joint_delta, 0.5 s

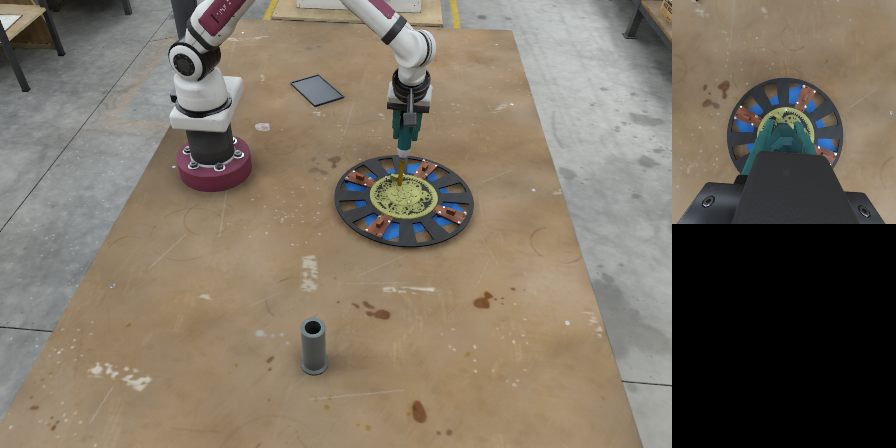R joints 14 36 89 3 71 -132, 438 -27 911, 2 34 -94, 100 -8 -1, 28. Camera 385 -996 1563, -7 72 -69, 100 10 0

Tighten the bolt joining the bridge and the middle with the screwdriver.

R500503505505489500472
